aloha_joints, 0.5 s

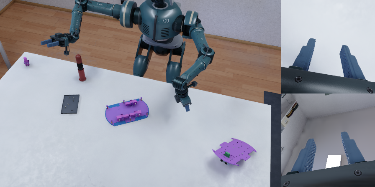R joints -22 99 13 104 -34 -47 -44, 560 -536 321, 89 -32 33, 29 95 15, 46. L joints 91 27 -85 50 -101 108 -34, 588 305 95, -15 23 -96, 82 57 1, 46. Torso joints 250. Base. Camera 1679 370 1378, -64 -19 -74, -29 96 0
[1.592, 0.478, -1.491, 0.869, -1.769, 1.878, -0.599, 0.41, -0.379, 1.727, 0.223, 1.824, -0.595, -0.822, -0.762, 0.42, 0.250, 0.000, 0.000, 0.000]

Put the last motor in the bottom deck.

[1.577, 0.481, -1.494, 0.873, -1.772, 1.862, -0.595, 0.41, -0.430, 1.497, 0.289, 1.704, -0.139, -1.013, -1.320, 0.42, 0.259, 0.000, 0.000, 0.000]
